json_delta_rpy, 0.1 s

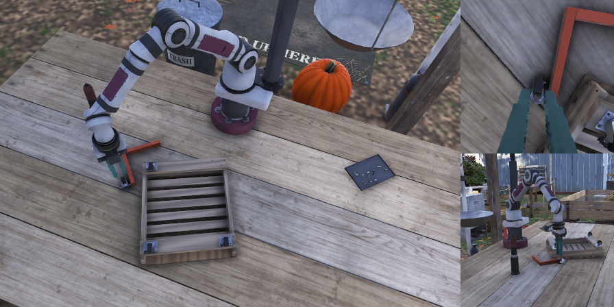R 393 -237 66, 2 3 -100, -73 69 1, 16. Camera 806 200 986, -54 -13 -83, -33 94 7

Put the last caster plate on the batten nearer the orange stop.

{}
